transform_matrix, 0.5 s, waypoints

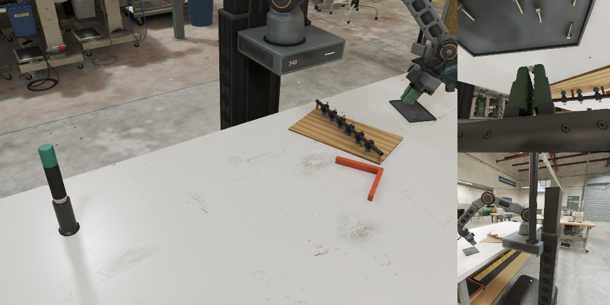R 498 195 59, -21 -41 -89, 94 -34 -6, 6. Base. Camera 1317 -970 732, -71 41 -57, 50 86 -1
matrix: 0.276 0.939 -0.207 0.498 0.846 -0.339 -0.412 0.195 -0.457 -0.061 -0.887 0.059; gripper: 0.006
base: 0.000 0.000 0.000

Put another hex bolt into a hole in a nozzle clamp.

matrix: 0.172 0.843 -0.510 0.488 0.974 -0.223 -0.040 0.092 -0.148 -0.490 -0.859 0.087; gripper: 0.000
